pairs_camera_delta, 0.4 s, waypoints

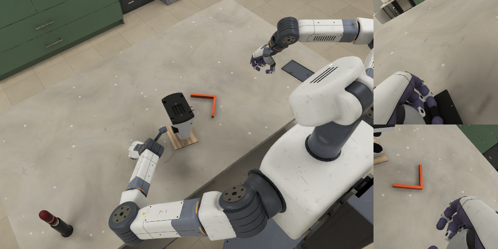R 311 -211 1196, 25 70 67, -68 -37 63, 15, tips 17 26 106, 17 68 108, 6 43 74, -10 40 66, -22 39 59. L -191 136 1320, 11 48 87, 86 39 -33, 6, tips 18 -32 106, 18 -61 107, 7 -45 64, -10 -42 57, -22 -41 52. Base. Camera 1165, -6 -58 -81

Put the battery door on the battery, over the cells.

R: grip=+1 thumb thumb_x=+0 thumb_y=+0 thumb_z=+0 index index_x=+0 index_y=+0 index_z=+0 middle middle_x=+0 middle_y=+0 middle_z=+0 ring ring_x=+0 ring_y=+0 ring_z=-1 little little_x=+0 little_y=+0 little_z=-1 | L: position x=-14 y=-70 z=-63 rotation rx=+15.3 ry=+17.0 rz=-13.6 grip=-6 thumb thumb_x=+0 thumb_y=-3 thumb_z=-1 index index_x=+0 index_y=+4 index_z=-1 middle middle_x=+0 middle_y=+0 middle_z=+0 ring ring_x=+0 ring_y=+0 ring_z=+0 little little_x=+0 little_y=+0 little_z=+0
